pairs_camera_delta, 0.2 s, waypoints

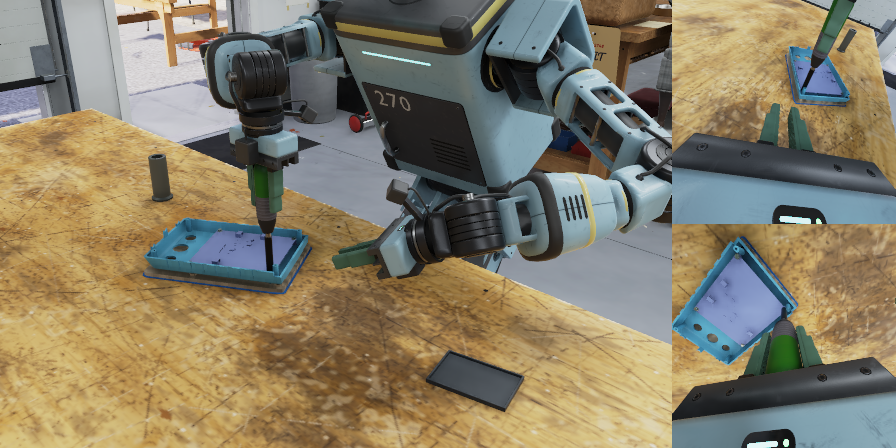R -114 -37 1080, 1 90 43, 74 28 -61, 34. L 13 50 980, -82 22 53, 43 -39 81, 13. Base. Camera 597, -1 -90 -44

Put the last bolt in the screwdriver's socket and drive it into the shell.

R: position x=-1 y=+5 z=+3 rotation rx=+0.3 ry=-0.1 rz=+0.3 grip=-10 | L: position x=-1 y=+1 z=+0
